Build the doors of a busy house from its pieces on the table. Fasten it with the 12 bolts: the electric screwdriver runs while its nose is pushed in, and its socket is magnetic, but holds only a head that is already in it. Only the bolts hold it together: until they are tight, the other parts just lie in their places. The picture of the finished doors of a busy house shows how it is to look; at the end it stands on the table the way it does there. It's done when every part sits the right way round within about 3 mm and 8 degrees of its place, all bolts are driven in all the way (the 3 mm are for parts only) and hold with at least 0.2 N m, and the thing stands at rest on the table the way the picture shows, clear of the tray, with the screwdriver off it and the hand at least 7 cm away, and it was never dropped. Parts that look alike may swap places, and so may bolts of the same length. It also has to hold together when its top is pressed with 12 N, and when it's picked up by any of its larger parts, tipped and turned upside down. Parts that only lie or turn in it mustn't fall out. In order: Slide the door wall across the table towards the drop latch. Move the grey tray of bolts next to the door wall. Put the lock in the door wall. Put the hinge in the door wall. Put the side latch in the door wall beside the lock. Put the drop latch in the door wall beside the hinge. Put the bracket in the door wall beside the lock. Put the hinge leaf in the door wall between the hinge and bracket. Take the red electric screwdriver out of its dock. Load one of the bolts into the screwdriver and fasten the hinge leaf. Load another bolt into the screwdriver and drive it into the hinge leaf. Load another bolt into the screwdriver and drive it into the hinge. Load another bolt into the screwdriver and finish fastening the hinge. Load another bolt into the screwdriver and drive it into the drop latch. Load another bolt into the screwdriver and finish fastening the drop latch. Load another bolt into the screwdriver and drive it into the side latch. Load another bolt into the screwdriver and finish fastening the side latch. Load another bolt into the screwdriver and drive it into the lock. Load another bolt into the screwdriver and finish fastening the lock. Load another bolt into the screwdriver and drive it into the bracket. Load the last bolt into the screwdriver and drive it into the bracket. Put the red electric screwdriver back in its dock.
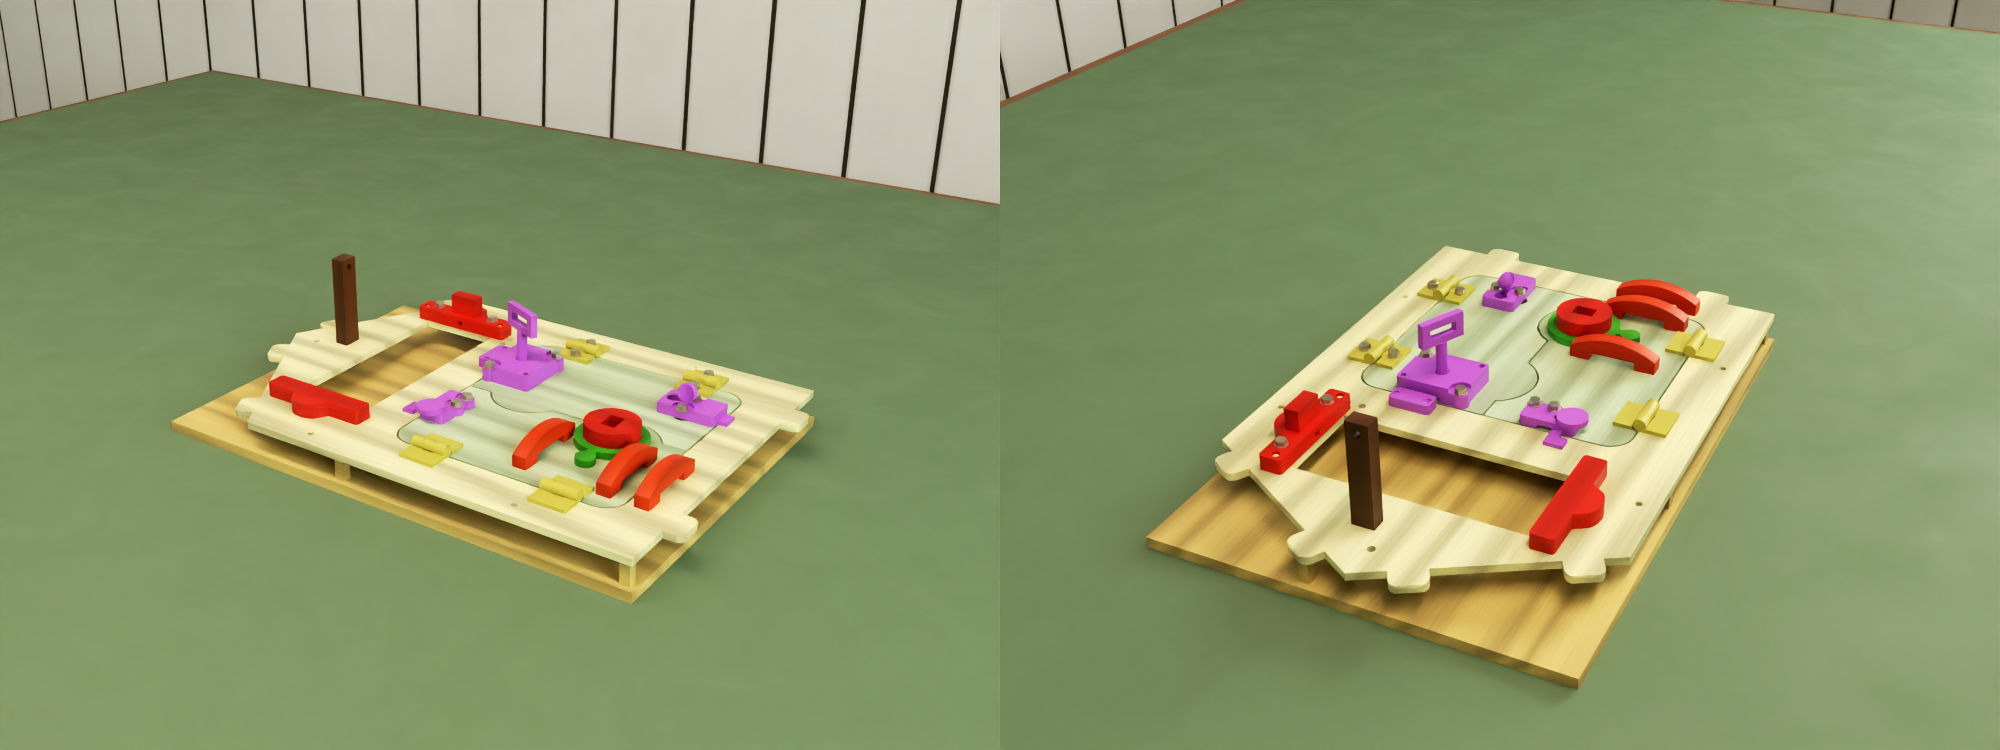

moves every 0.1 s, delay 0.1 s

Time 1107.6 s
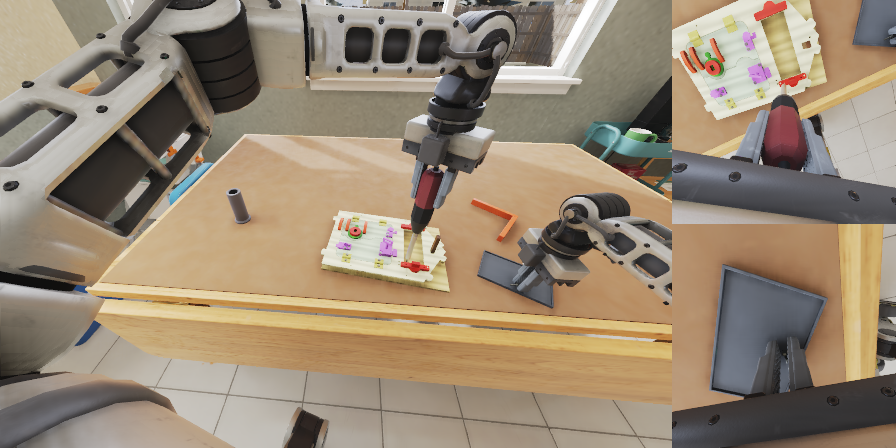C542 R606614322500600500492500400010e611560250 L540561332502600501571499430034e469506316 E520542

hold
hold
hold
hold
R500500500500502500500
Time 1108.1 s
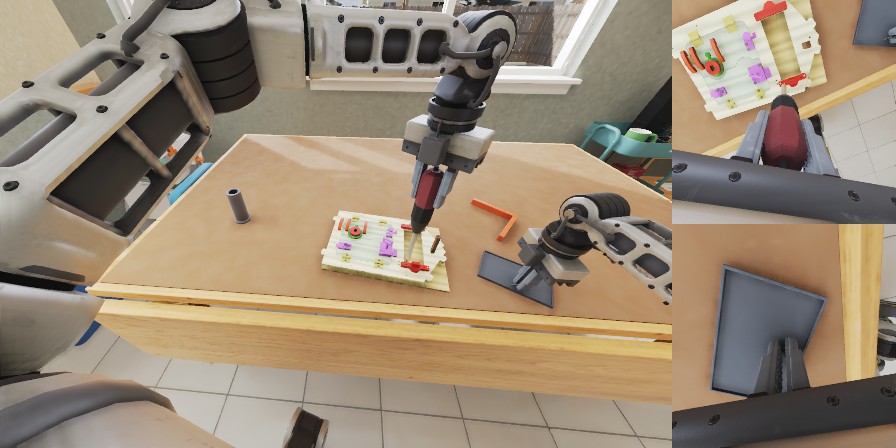C542 R606614322500600500492500400006e611560250 L540561332502600501571499430034e469506316 E520542

R500499500500504500500
R500499499500508500500
R500499499500512500500
R500499500500515500500
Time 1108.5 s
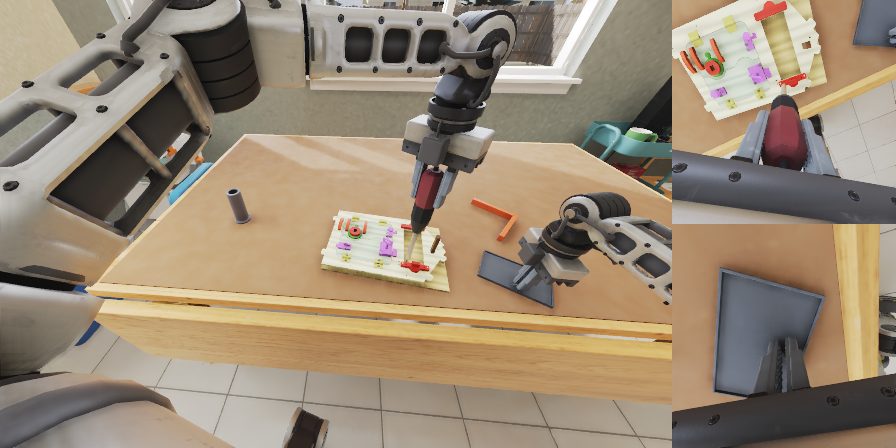C542 R606614322500600500486500401006e611560250 L540561332502600501571499430034e469506316 E520542

R500499501500516500500
R500500500500517500500
R500500500500517500500
R500499500500515500500
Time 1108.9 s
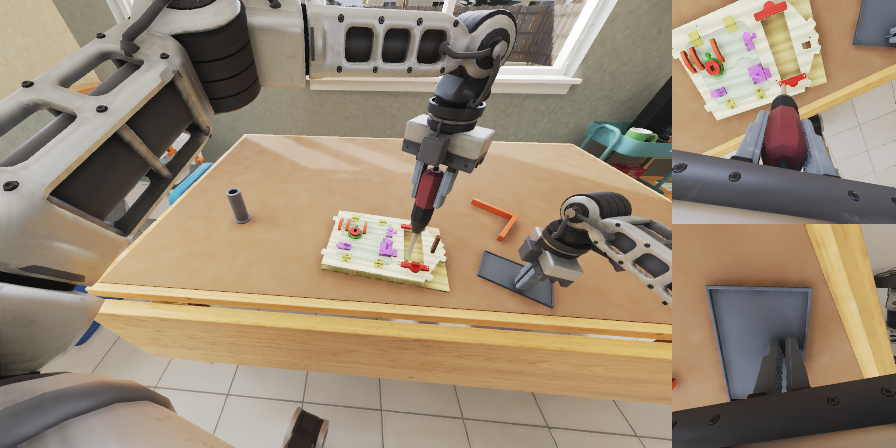C542 R606614322500600500462500407006e611560250 L540561332502600501571499430034e469506316 E520542

R500500500500512500500
R500501500500509500500
R500501500500506500500
hold
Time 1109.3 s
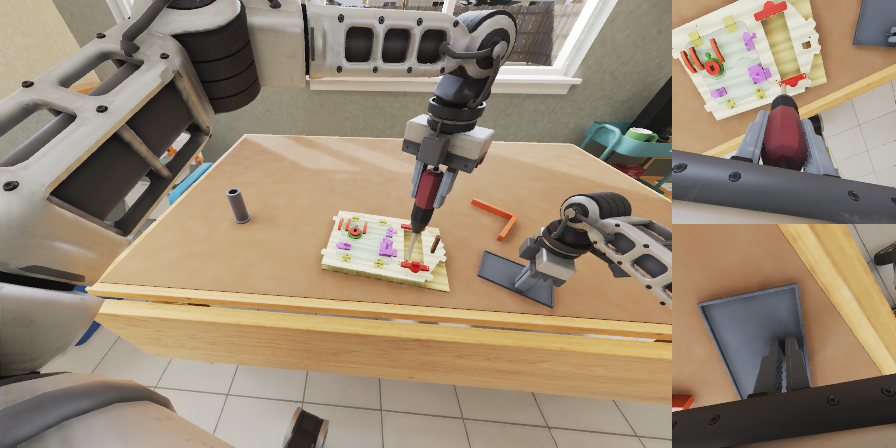C542 R606614322500600500445500417006e610561250 L540561332502600501571499430034e469506316 E520542

R500501499500500500514
R500500499500500500505
R500500500
hold
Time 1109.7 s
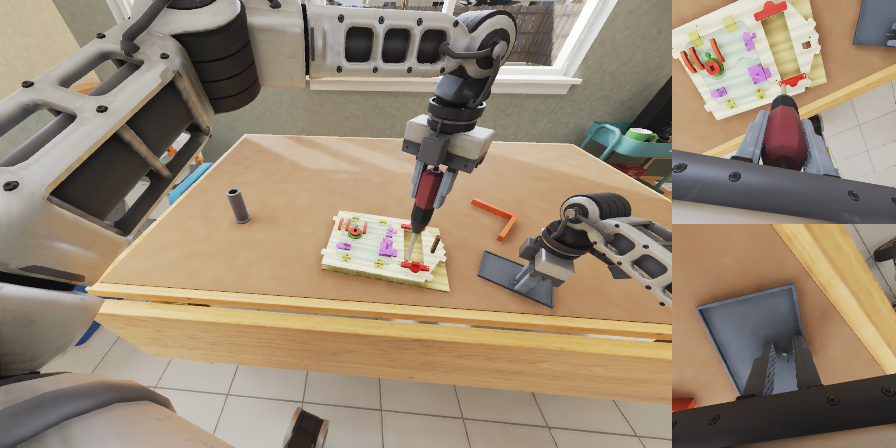C542 R606614322500600500444500417011e610561250 L540561332502600501571499430034e469506316 E520542

hold
hold
hold
hold
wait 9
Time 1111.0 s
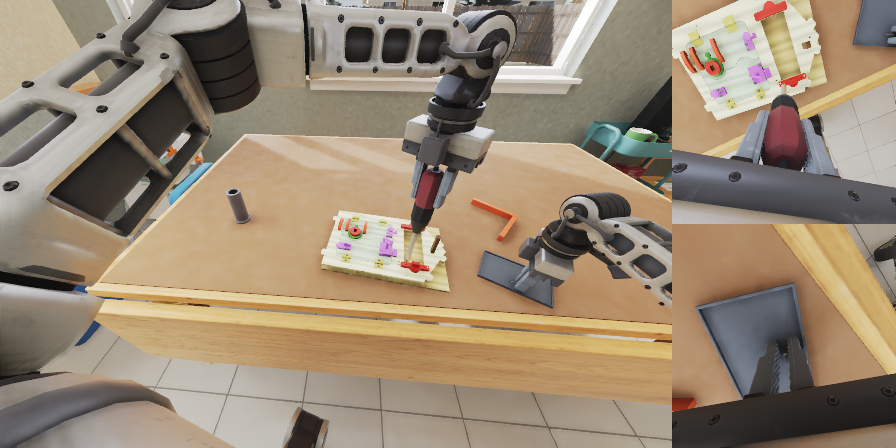C542 R606614322500600500444500417011e610561250 L540561332502600501571499430034e469506316 E520542

hold
hold
hold
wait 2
R499500500 L500499500
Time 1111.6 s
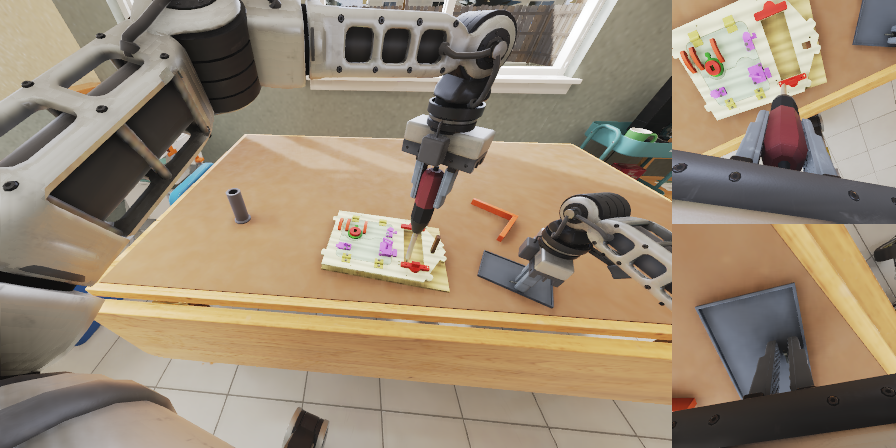C542 R606614322500600500444500417011e610561250 L540561332502600501571499430034e469506316 E520542

R497499502 L500501500
R495498503 L500502500
R495499504 L500503500
R494500505 L500502500
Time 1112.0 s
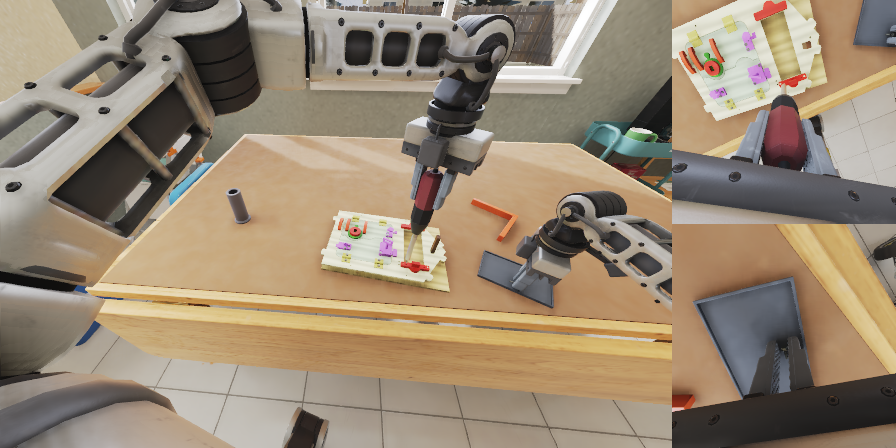C542 R605614323500600500443500418011e610561250 L540562332502600501571499430034e469506316 E520542

R493500505 L500502500
R494500504 L500501500
R497501502 L501501500
R498501501 L501501500
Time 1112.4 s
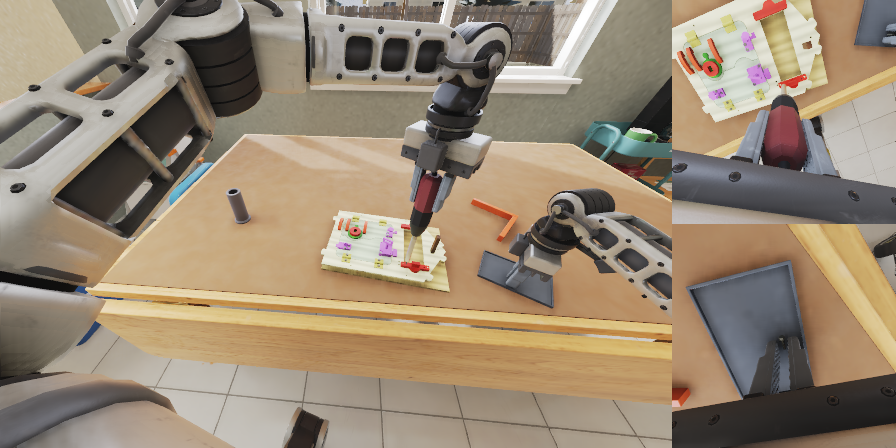C542 R602614325500600500444500417011e608561252 L541563332502600500571499430034e469507316 E520542

L500502500
hold
L499500500
hold
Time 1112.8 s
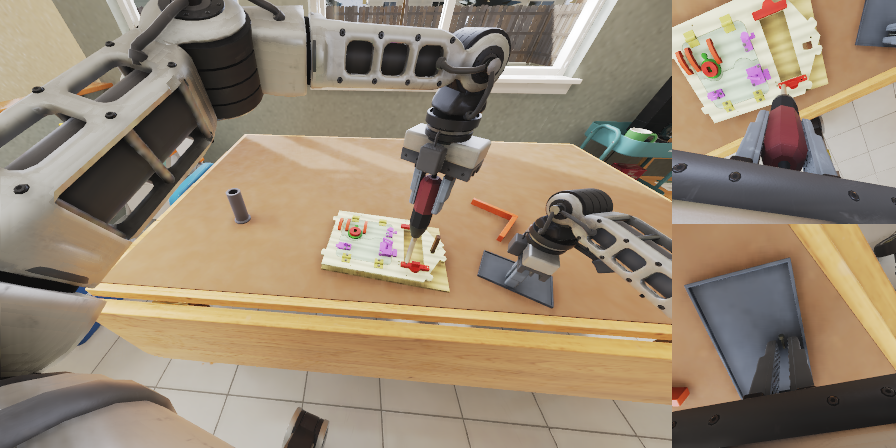C542 R602614325500600500443500417011e608561253 L541564332502600501571499430034e469507316 E520542

hold
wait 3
R500501500500500500489
L500499499
L500500499
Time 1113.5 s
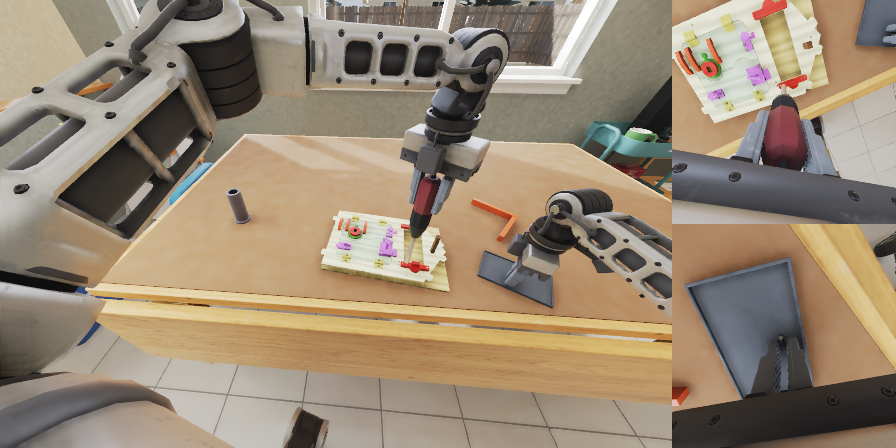C542 R602614325500600500444500417002e608561253 L541564332502600500571499430034e469507316 E520542

L500502500
L500502500500500501500
L500502500
L500503500
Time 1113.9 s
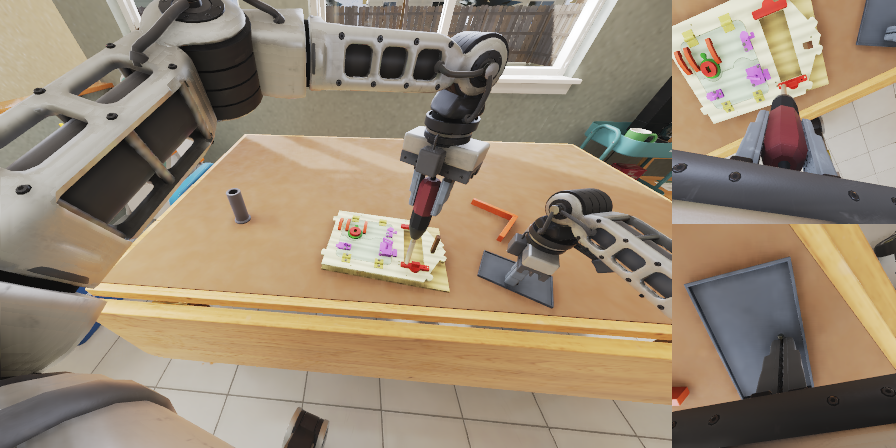C542 R602614325500600500444500417002e608561253 L541565332502600501571499430034e470508316 E520542

L500504500
L500505500
L500505500
L499505500
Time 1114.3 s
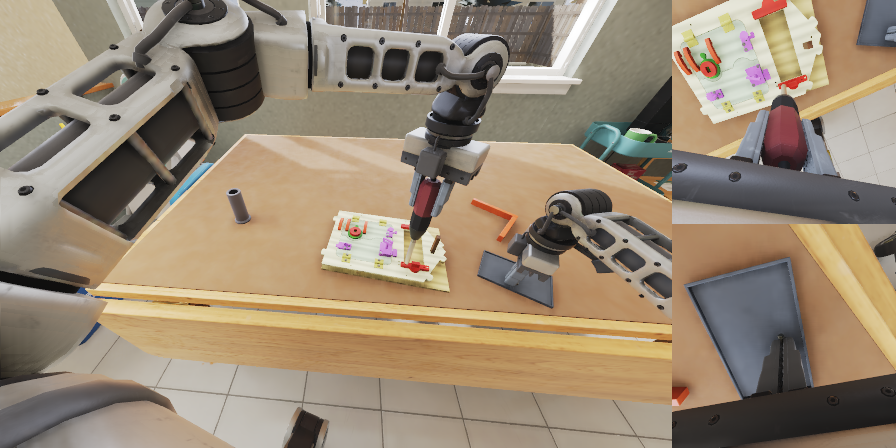C542 R602614325500600500444500417002e608561253 L541566332502600501571499430034e470508316 E520542

hold
hold
L500504500
hold
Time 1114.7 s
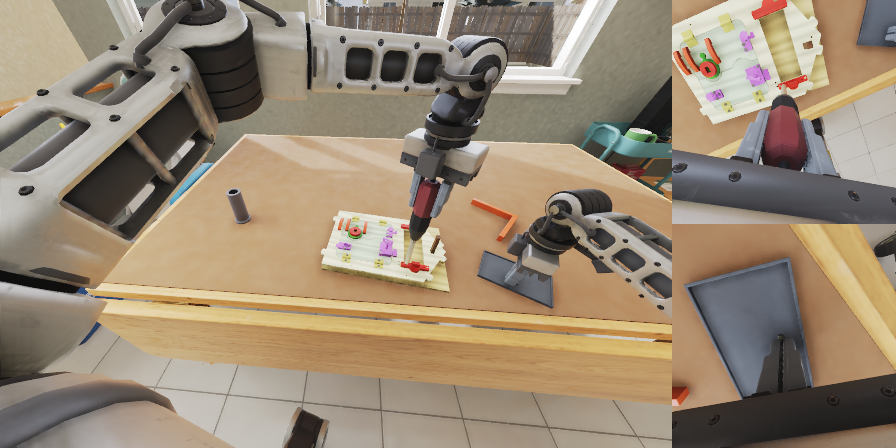C542 R602614325500600500444500417002e608561253 L541566332502600501571499430034e470508317 E520542

hold
hold
hold
hold
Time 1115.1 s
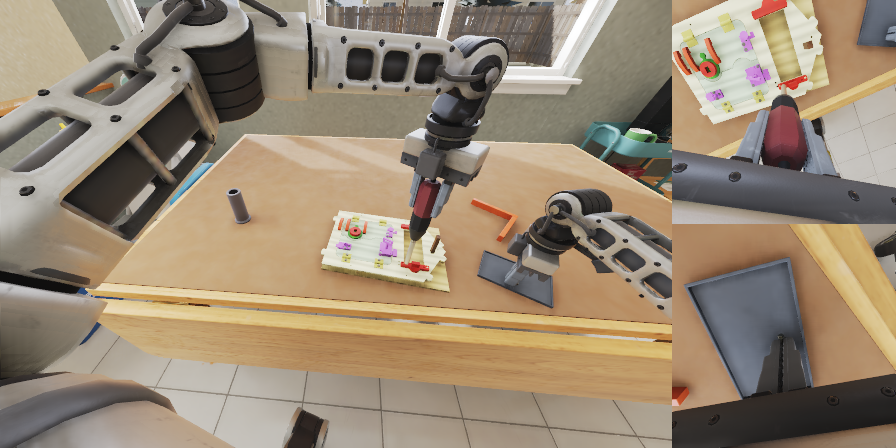C542 R602614325500600500444500417002e608561253 L541566332502600501571500430034e470508317 E520542

hold
hold
hold
hold
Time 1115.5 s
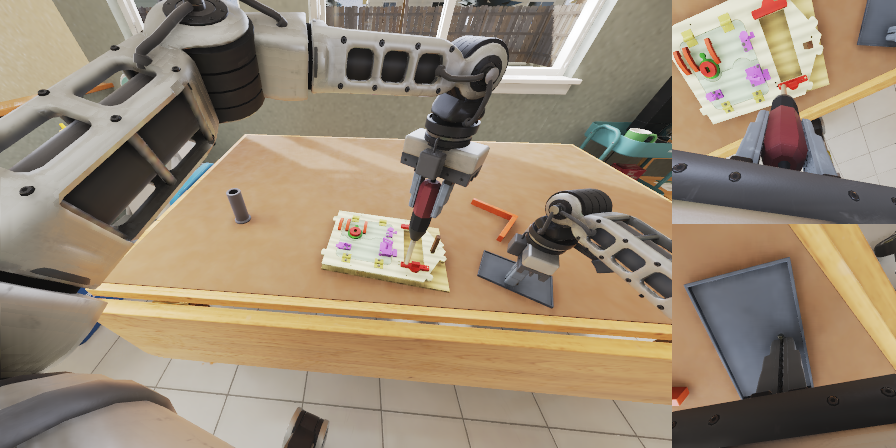C542 R602614325500600500444500417002e608561253 L541566332502600501571500430034e470508317 E520542

hold
hold
hold
hold
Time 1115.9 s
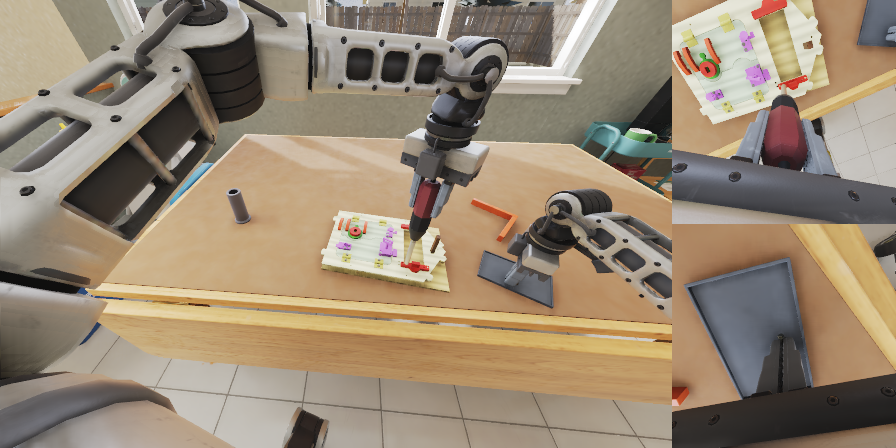C542 R602614325500600500444500417002e608561253 L541566332502600501571500430034e470508317 E520542

hold
hold
hold
hold
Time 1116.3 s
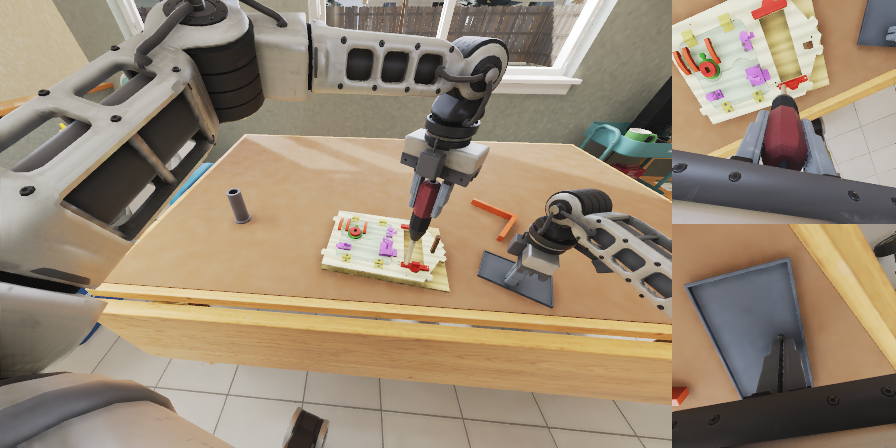C542 R602614325500600500444500417002e608561253 L541566332502600501571500430034e470508317 E520542

hold
hold
hold
R500500500
